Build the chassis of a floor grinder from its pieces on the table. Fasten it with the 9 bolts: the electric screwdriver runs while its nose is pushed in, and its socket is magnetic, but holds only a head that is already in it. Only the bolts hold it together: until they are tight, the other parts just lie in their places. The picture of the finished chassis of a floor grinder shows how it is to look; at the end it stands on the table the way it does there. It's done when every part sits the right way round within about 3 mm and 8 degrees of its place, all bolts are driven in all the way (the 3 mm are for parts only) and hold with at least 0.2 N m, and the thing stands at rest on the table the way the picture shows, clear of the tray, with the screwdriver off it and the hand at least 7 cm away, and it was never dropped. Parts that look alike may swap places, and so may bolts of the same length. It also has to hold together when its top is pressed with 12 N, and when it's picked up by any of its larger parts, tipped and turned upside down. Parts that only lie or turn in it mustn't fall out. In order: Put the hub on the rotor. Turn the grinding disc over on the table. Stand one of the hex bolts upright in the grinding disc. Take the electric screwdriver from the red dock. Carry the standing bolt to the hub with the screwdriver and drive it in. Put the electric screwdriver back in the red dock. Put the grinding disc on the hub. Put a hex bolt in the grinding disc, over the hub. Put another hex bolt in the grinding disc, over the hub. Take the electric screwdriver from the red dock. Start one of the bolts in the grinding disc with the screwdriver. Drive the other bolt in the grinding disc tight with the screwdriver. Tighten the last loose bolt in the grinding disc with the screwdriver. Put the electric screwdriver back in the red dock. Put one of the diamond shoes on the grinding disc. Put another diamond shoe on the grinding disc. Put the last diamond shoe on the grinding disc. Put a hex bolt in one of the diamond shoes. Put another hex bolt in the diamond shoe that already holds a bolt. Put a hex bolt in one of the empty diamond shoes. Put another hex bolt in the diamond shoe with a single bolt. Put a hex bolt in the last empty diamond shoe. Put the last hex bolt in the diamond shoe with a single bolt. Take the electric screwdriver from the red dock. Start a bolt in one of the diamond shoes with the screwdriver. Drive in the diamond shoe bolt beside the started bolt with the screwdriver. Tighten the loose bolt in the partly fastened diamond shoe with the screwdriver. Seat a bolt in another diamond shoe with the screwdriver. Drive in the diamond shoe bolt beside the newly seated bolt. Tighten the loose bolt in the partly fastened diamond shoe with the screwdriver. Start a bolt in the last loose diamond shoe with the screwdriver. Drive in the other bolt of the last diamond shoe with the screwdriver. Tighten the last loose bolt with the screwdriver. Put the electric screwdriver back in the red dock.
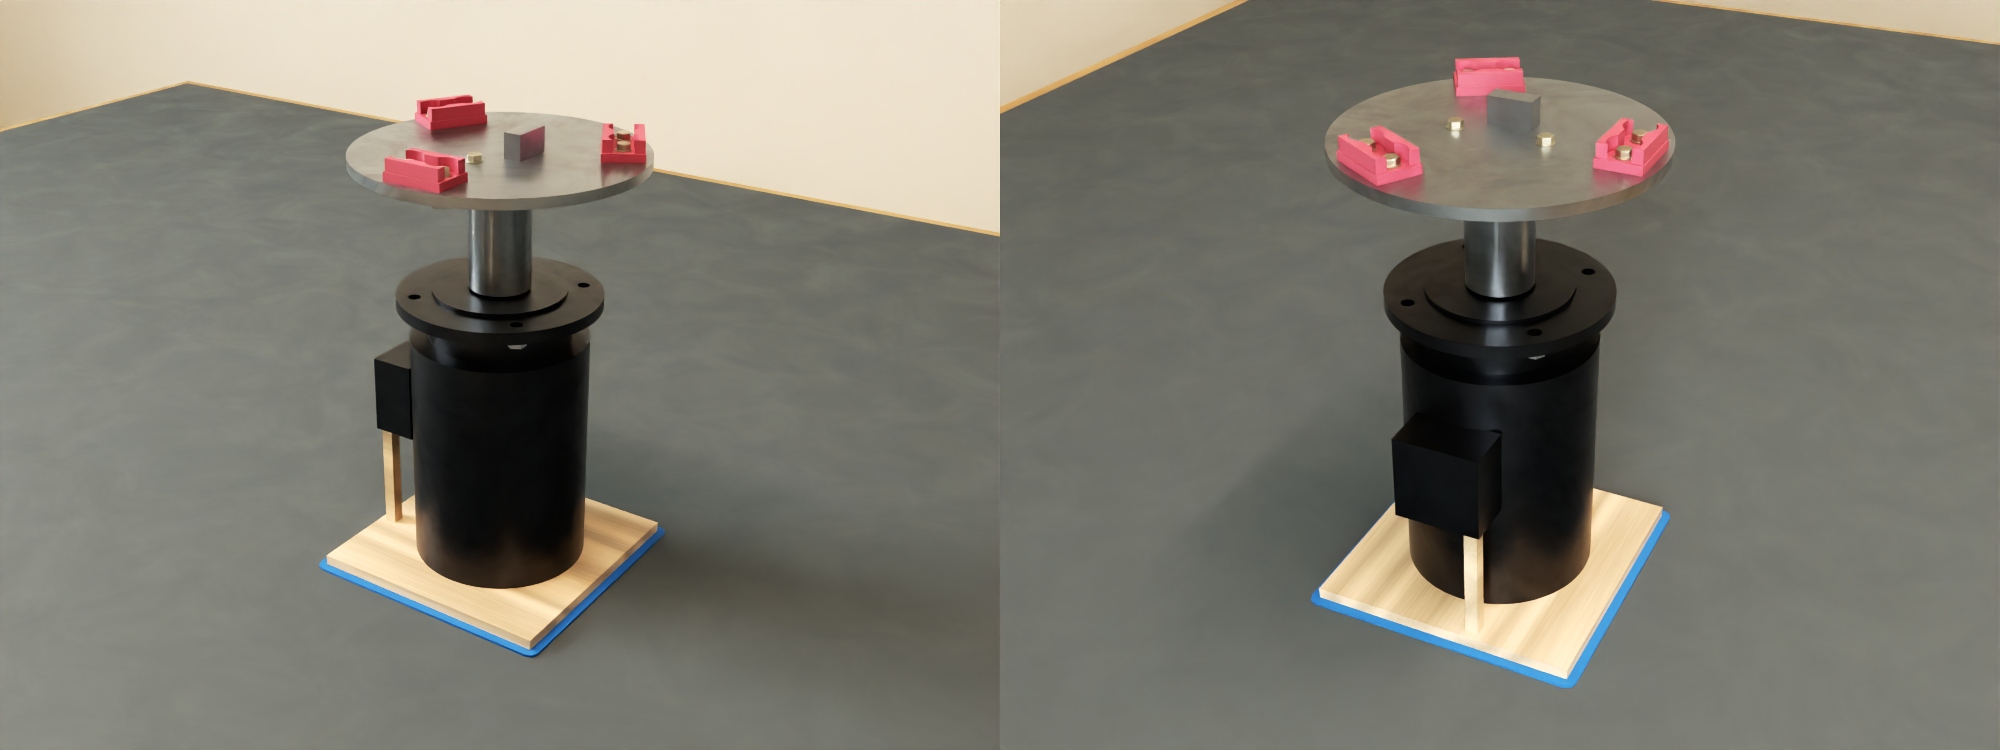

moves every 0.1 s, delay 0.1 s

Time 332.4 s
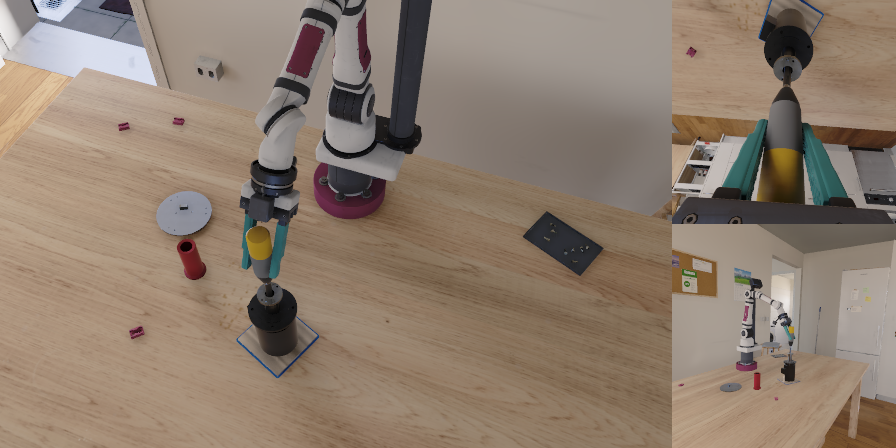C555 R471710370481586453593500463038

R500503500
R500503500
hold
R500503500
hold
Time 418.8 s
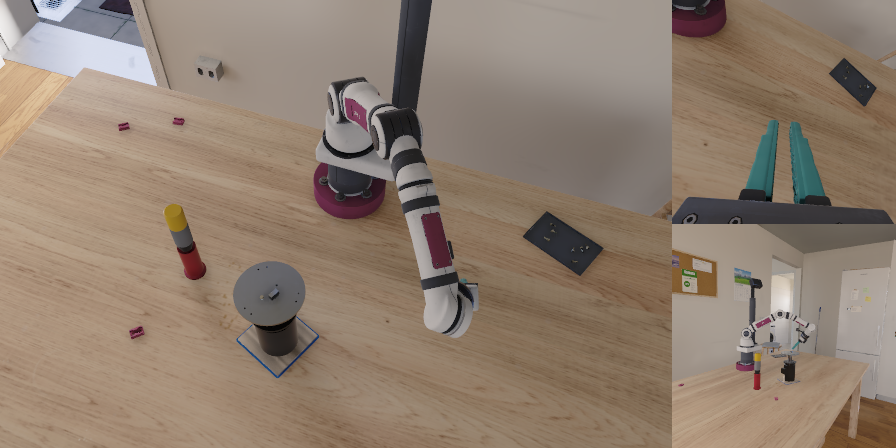C555 R563744387518577561598479498013

R546516519492475497500
R546516521492475496500
R545517521492475496500
R545517521492475496500
R545516522492475495500
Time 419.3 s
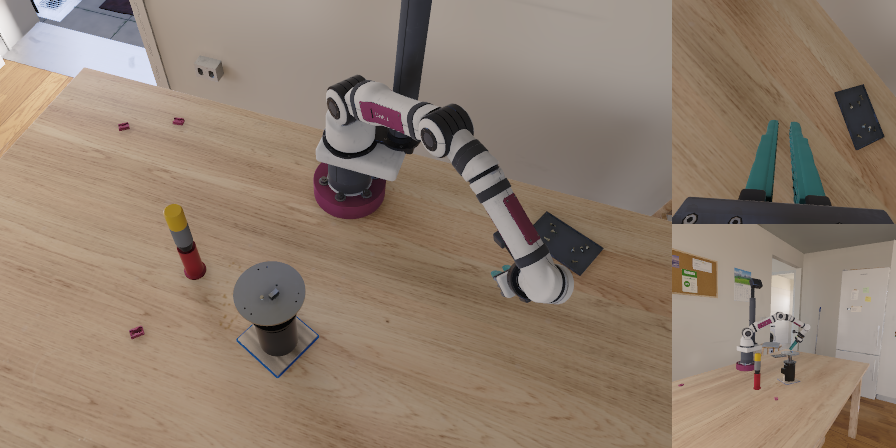C555 R586753398494585553586477545013

R542516522492475494500
R540516521491474494500
R539515520491474494500
R537515518490475495500
R535514516490475495500
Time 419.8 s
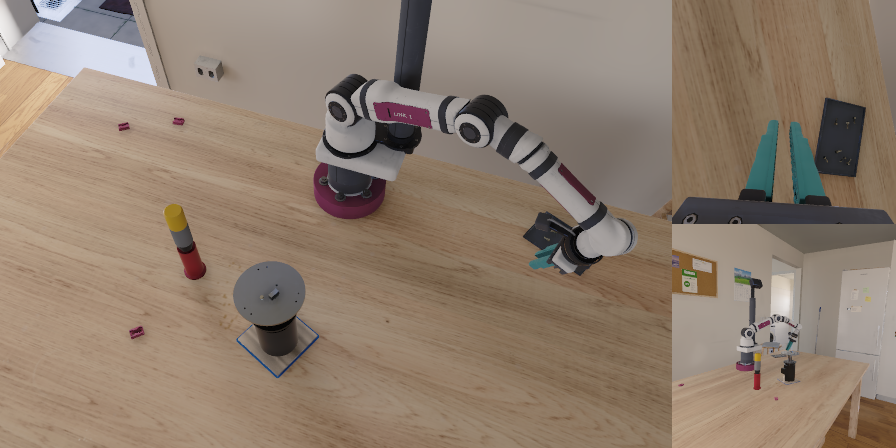C555 R605760408482592535557480580013

R533514514490475495500
R532514513490475496500
R531514512490475496500
R530514511490475497500
R528514511491476497500
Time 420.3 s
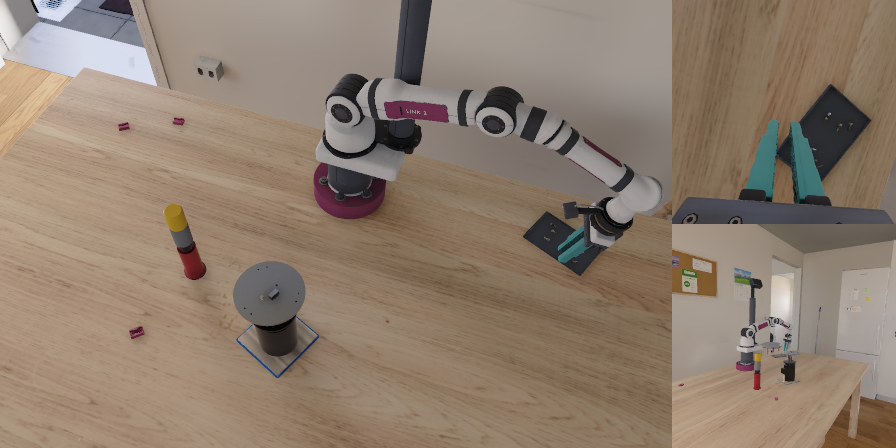C555 R621768415478597509513494599013

R523516509492480497500
R518517507493484498500
R510517503496490498500
R503515501498496499500
R499509499
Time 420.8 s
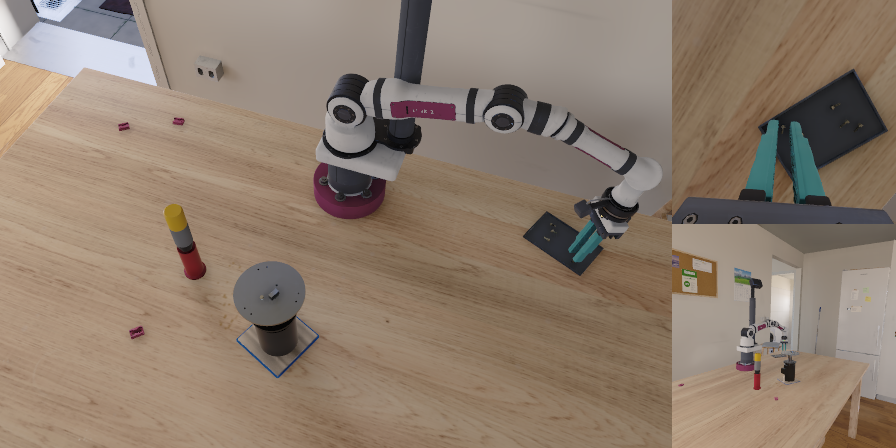C555 R630776419481598491484506599013

hold
R500501499
hold
R500500500
hold
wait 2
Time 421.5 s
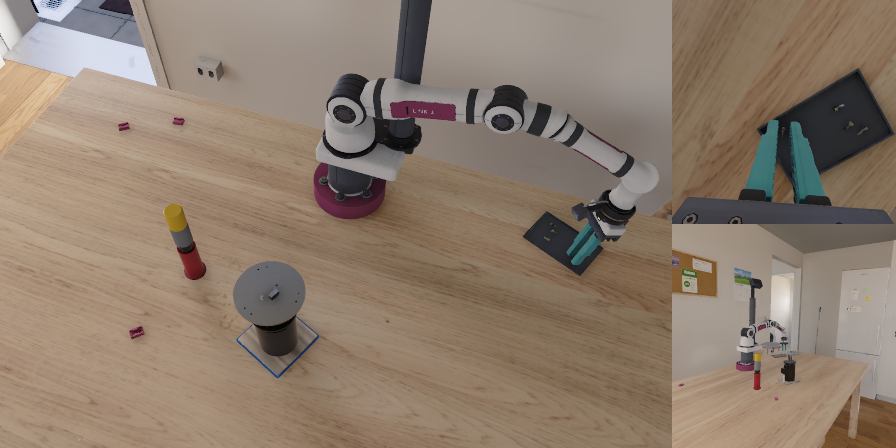C555 R630777419481598491484506599013

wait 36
R500501500
R499504500
R499507500
R499507499
R499505499
R499504500
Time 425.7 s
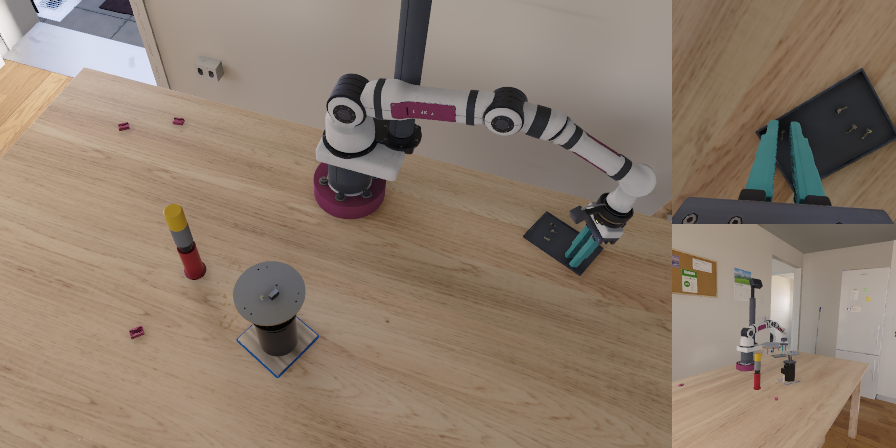C555 R629780419481598491484506599013

hold
R500501500
R500500500500500499487
hold
hold
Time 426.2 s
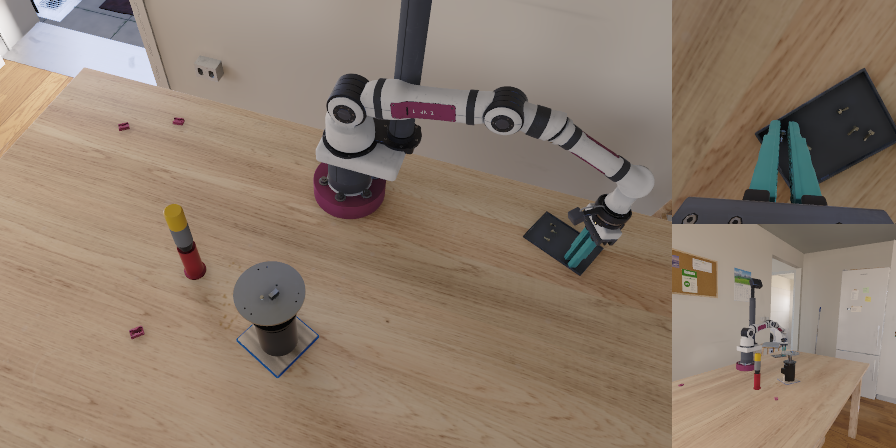C555 R629781419482598491484506599006

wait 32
R500498500
R499495500
R497489499500500501500
R492483498500501503500
R479479494498501507500
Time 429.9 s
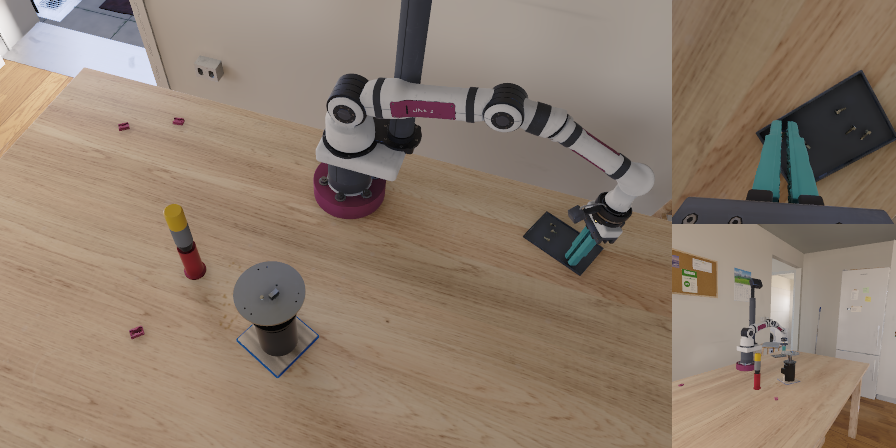C555 R628777419481598491485506599006

R464477490496500512500
R454478488495500515500
R449479488495500517500
R447479488494500517500
R447479487494499517500
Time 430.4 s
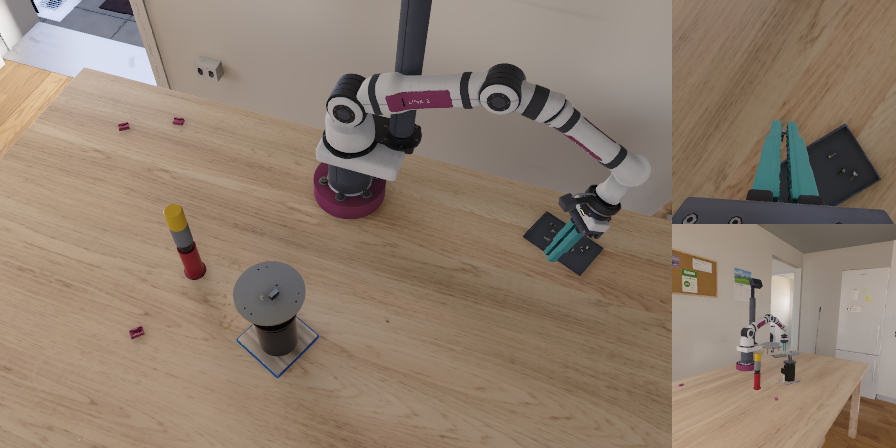C555 R611767413464592485483510598006

R447480486495499517500
R447480487495499516500
R447480487495498516500
R447479486495498516500
R448479486495498516500
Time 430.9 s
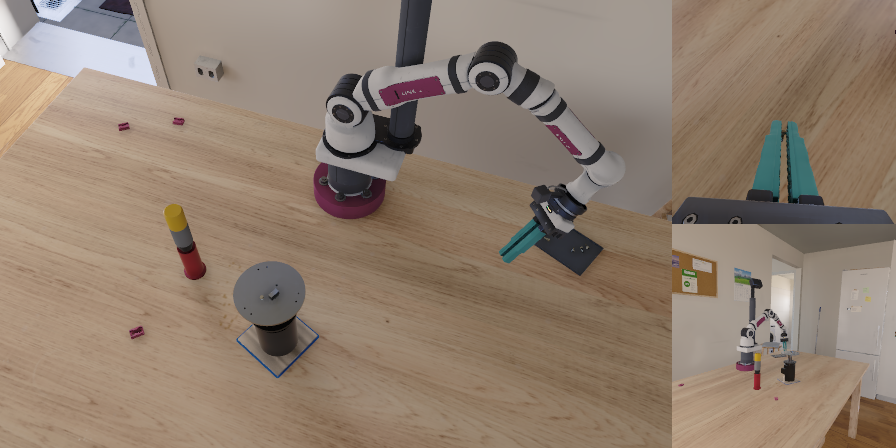C555 R583756406442578475478514596006

R448480486495497516500
R447480486495497516500
R448479487496498516500
R449478487496498516500
R450478487496497516500
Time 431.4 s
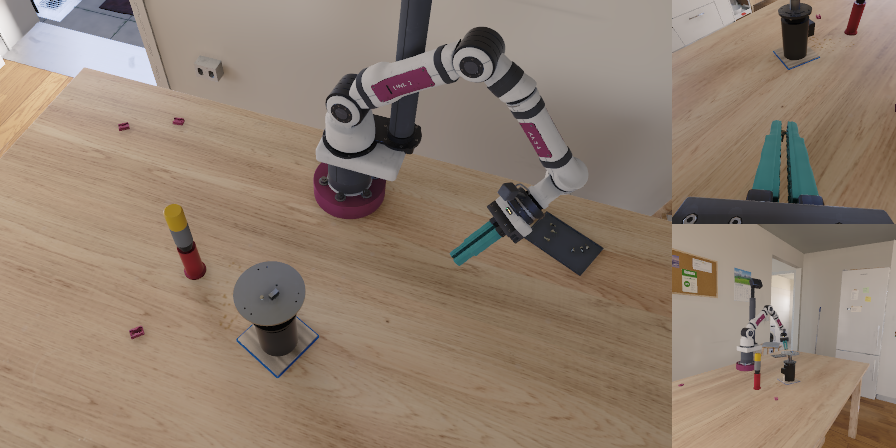C555 R553744398424556466469515594006

R449479487496497516500
R450479487497497516500
R450479487498497516500
R451479488498496516500
R451479488498496515500
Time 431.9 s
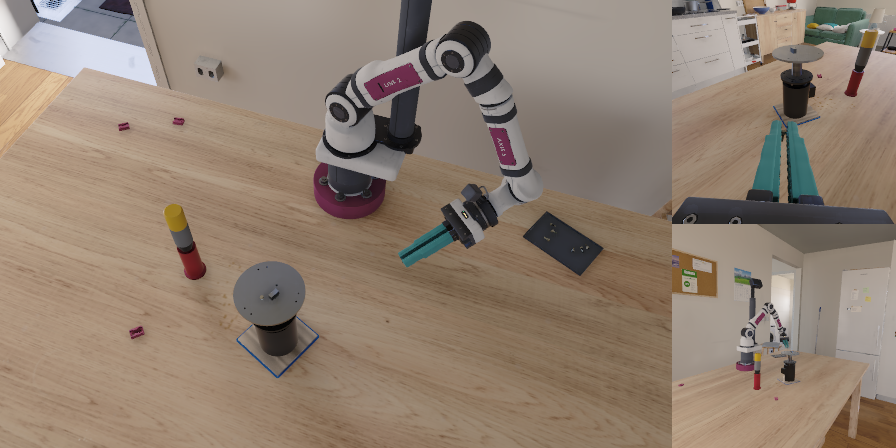C555 R526733390415532459460510591006

R451479489499496515500
R450480489499496515500
R450482488499496514500
R450485488500496512500
R451489488501497511500
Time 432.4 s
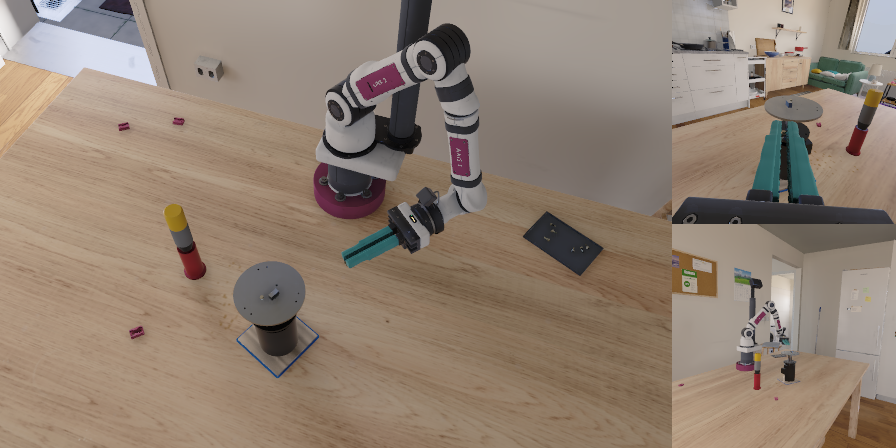C555 R502724384413512453453502588006

R452495487502497509500
R455501487502498507500
R462506491501499504500
R472511494501499502500
R485514497501499501500
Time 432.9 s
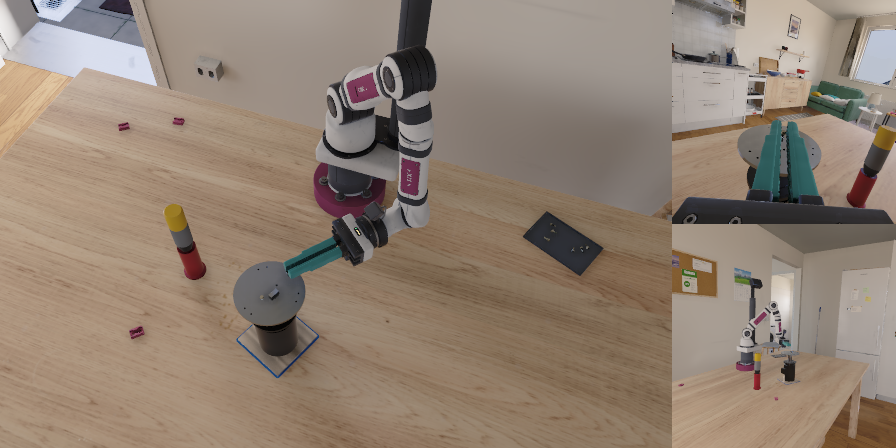C555 R477722377413501450450493586006

R494514499
R499509499
hold
hold
hold
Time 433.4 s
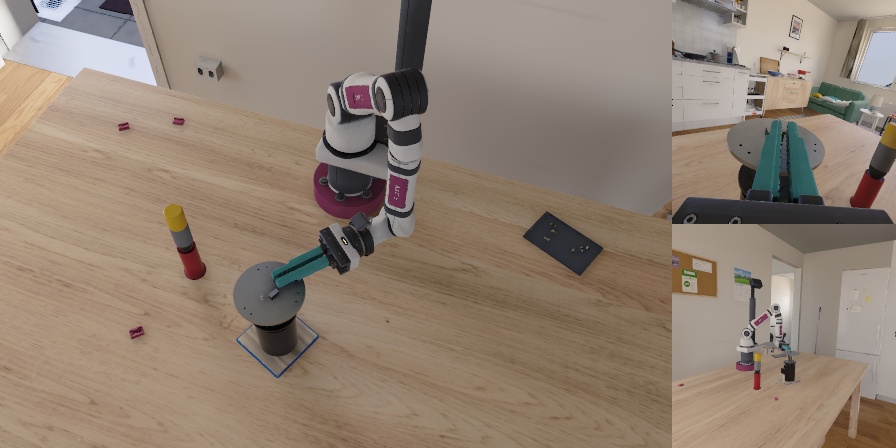C555 R474727377414500449449491586006

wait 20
R500502501
R500503501
R500503500
R500503500
hold
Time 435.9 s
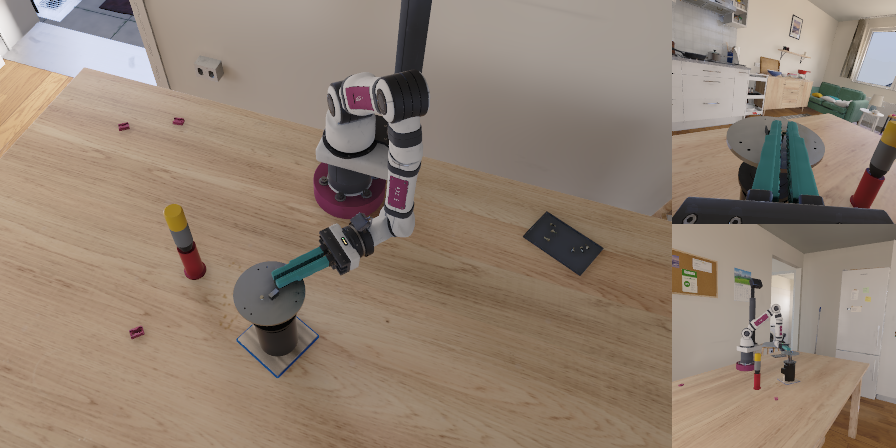C555 R474727377414500449449491586006

R500502500
hold
hold
hold
R500500500
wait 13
R500501500
R500502500500500500515
